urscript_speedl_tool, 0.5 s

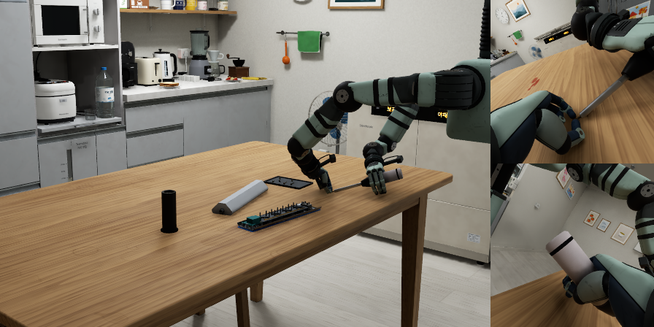R 453 543 1963, 16 81 -56, -38 -48 -79, 0, tips 13 40 100, 18 43 103, 4 30 98, -9 37 99. L 293 569 2029, 45 89 -8, -19 1 -98, 0, tips 15 -31 90, 16 -48 91, 6 -38 54, -9 -36 48. Base. Camera 1326, 0 23 97, 100 -1 0

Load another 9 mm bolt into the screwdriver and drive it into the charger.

speedl(in_tool([0.008, -0.001, 0.002, 0.00, 0.00, 0.00]), a=5) # right
rq_move(255) # right
set_thumb([0.000, 0.000, 0.000]) # right
set_index([0.000, 0.000, 0.000]) # right
set_middle([0.000, 0.000, 0.000]) # right
set_ring([0.000, 0.000, 0.000]) # right
speedl(in_tool([0.000, 0.000, 0.000, 0.00, 0.00, 0.00]), a=5) # left
rq_move(250) # left
set_thumb([-0.002, -0.001, 0.001]) # left
set_index([0.000, 0.000, 0.000]) # left
set_middle([0.000, 0.000, 0.000]) # left
set_ring([0.000, 0.000, 0.000]) # left
set_base([0.000, 0.000, 0.000])
